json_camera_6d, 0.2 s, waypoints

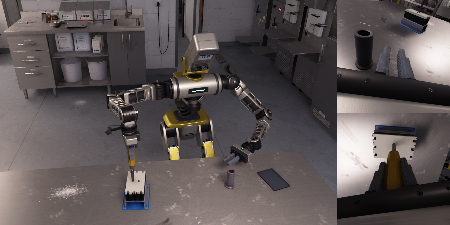R -169 189 1408, 0 88 48, -30 -46 83, 28. L 301 253 1623, -80 41 -44, -59 -40 70, 15. Base. Camera 1864, 0 -87 -49
{"right": {"position": [-0.169, 0.189, 1.408], "rotation": [-0.953, 0.148, -0.264, -0.302, -0.460, 0.835], "gripper": 0.028}, "left": {"position": [0.301, 0.253, 1.623], "rotation": [-0.115, -0.820, -0.561, -0.595, -0.396, 0.700], "gripper": 0.015}, "base": [0.000, 0.000, 0.000]}

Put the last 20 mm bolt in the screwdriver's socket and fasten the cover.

{"right": {"position": [-0.172, 0.195, 1.411], "rotation": [-0.954, 0.141, -0.265, -0.300, -0.468, 0.831], "gripper": 0.000}, "left": {"position": [0.301, 0.253, 1.623], "rotation": [-0.115, -0.819, -0.561, -0.595, -0.396, 0.700], "gripper": 0.015}, "base": [0.000, 0.000, 0.000]}
